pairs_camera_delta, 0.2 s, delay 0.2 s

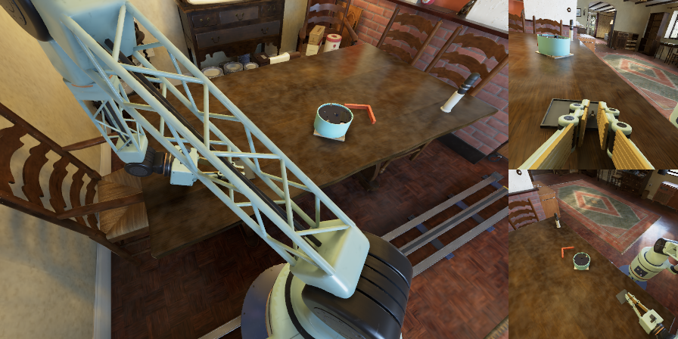R -66 10 804, 93 12 35, 13 78 -61, 17. Base. Camera 670, 0 -61 -79

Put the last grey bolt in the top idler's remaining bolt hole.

position x=-3 y=+1 z=+1 rotation rx=+0.1 ry=+0.0 rz=+0.0
